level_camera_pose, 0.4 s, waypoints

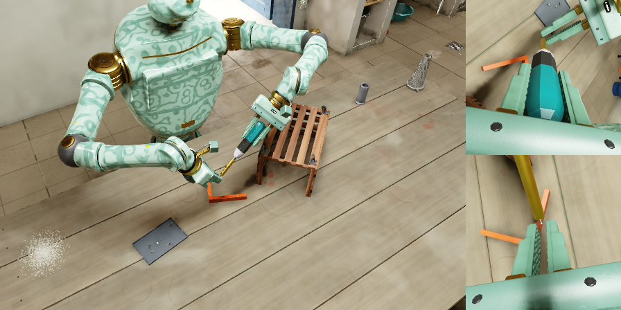R -46 867 743, 50 81 31, 53 0 -85, 9. L 58 762 808, -59 72 -37, -80 -50 33, 29. Base. Camera 1038, 0 72 70, 100 -1 0
R488717436550581531553500415009 L514691452441572463420450533029 B500500500

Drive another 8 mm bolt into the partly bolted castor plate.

R479721431541588525516520403010 L526679462448579468415457530000
